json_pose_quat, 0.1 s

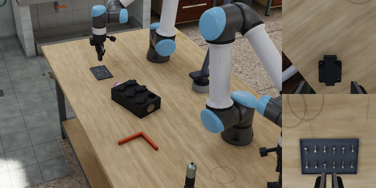R 460 -379 871, 2 1 -100, 0 100 1, 8. L 138 780 871, 0 0 -100, -58 -82 0, 64. Camera 1084 1538 1946, -35 -76 -55, -91 41 2
{"right": {"position": [0.460, -0.379, 0.871], "rotation": [0.009, -0.001, 1.000, 0.004], "gripper": 0.008}, "left": {"position": [0.138, 0.780, 0.871], "rotation": [0.001, -0.953, 0.303, 0.000], "gripper": 0.064}}

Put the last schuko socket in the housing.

{"right": {"gripper": 0.009}, "left": {"position": [0.138, 0.780, 0.866]}}
